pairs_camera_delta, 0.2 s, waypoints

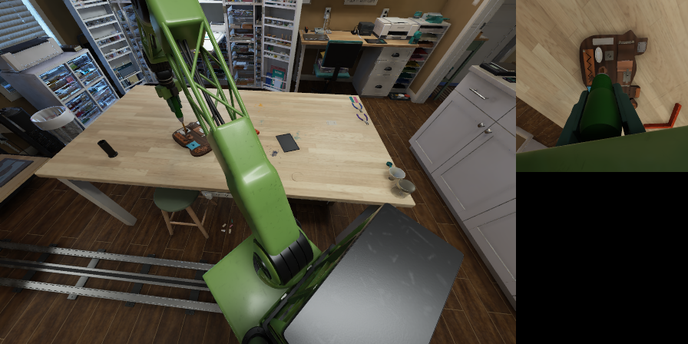R -435 -336 936, -2 61 79, 50 -68 53, 37. Base. Camera 710, 0 -63 -78

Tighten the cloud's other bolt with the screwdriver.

position x=+2 y=+2 z=+0 grip=-8 | base forward=+0 left=+0 turn_left=+0.0
